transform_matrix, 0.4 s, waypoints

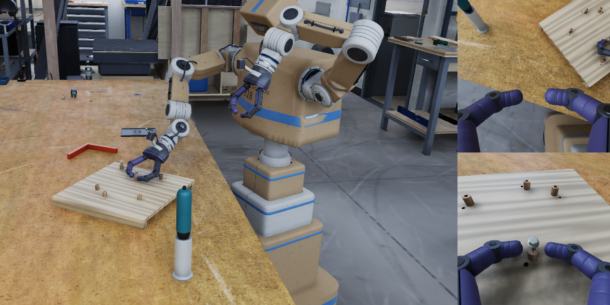R 623 51 799, 82 30 -48, 34 -94 0, 23, tips 0 -20 130, 0 19 130. L 428 323 1057, 53 0 -85, 0 -100 0, 23, tips 0 20 130, 0 -19 131. Base. Camera 1189 1385 1440, -53 -77 -35, -83 55 5
right matrix: 0.453 0.341 0.824 0.623 0.160 -0.940 0.301 0.051 0.877 -0.004 -0.481 0.799; gripper: 0.023; thumb: 0.000 -0.020 0.130; index: 0.000 0.019 0.130
left matrix: 0.848 0.001 0.531 0.428 0.003 -1.000 -0.002 0.323 0.531 0.003 -0.848 1.057; gripper: 0.023; thumb: 0.000 0.020 0.130; index: 0.000 -0.019 0.131
base: 0.000 0.000 0.000

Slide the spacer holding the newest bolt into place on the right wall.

right matrix: 0.453 0.341 0.824 0.623 0.161 -0.940 0.301 0.051 0.877 -0.004 -0.480 0.796; gripper: 0.019; thumb: 0.000 -0.017 0.130; index: 0.000 0.017 0.130
left matrix: 0.848 0.001 0.530 0.428 0.002 -1.000 -0.001 0.322 0.530 0.002 -0.848 1.057
